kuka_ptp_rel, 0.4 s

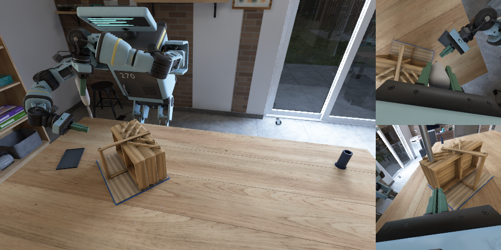R joints 94 37 -83 74 -33 66 88, 531 -82 927, -24 90 -37, 96 26 0, 2. L joints 122 6 -70 79 86 -100 32, 528 -43 1126, 18 -16 -97, -65 -76 0, 33. Torso joints 427. Base. Camera 1211 565 1468, -82 -18 -54, -21 98 0

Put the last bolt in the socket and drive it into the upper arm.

R: PTP_REL {A1 -8.75, A2 3.35, A3 5.42, A4 8.58, A5 9.01, A6 -12.91, A7 -4.79}
R: GRIP(4.3)
L: PTP_REL {A1 -0.08, A2 0.01, A3 -0.04, A4 -0.01, A5 -0.02, A6 0.05, A7 -0.03}
L: GRIP(0.2)
